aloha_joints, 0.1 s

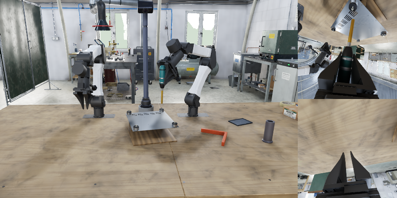R joints -5 -16 114 60 90 0, 307 -322 139, 37 -3 -93, 9 100 0, 18. L joints 52 -33 112 49 90 0, 227 85 247, 48 -62 -62, 79 61 0, 33. Camera 1451 -45 502, -96 4 -27, 4 100 0
[0.905, -0.571, 1.951, 0.856, 1.563, 0.000, 0.44, -0.091, -0.279, 1.995, 1.047, 1.567, -0.004, 0.24]

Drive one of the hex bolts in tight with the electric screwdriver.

[0.934, -0.600, 2.012, 0.836, 1.565, 0.001, 0.30, -0.091, -0.279, 1.995, 1.047, 1.567, -0.004, 0.24]
